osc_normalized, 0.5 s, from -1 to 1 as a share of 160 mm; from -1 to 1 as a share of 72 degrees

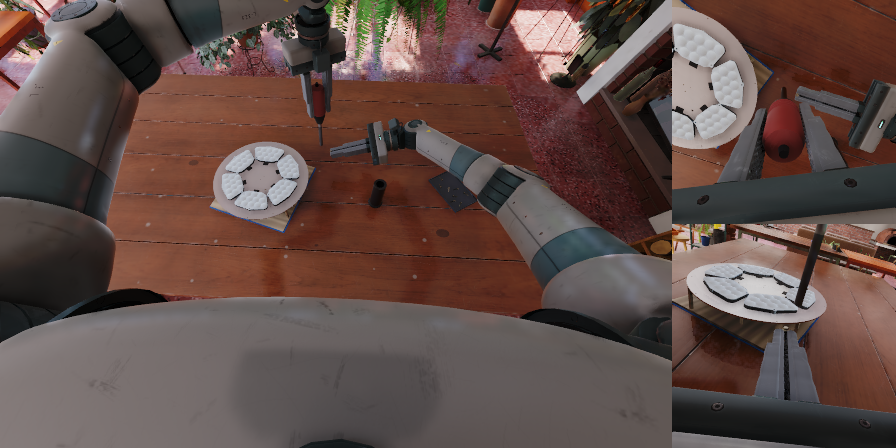R 671 34 92, -10 96 -25, 99 13 9, 2. L 673 75 258, 0 0 -100, 49 -87 0, 37. Base. Camera 120 3 705, 43 2 -90, 5 -100 0

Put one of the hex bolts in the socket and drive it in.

[0.008, 0.067, 0.009, 0.022, 0.036, -0.008, 1.00, 0.000, 0.000, 0.000, 0.000, 0.000, 0.000, 1.00, 0.000, 0.000, 0.000]
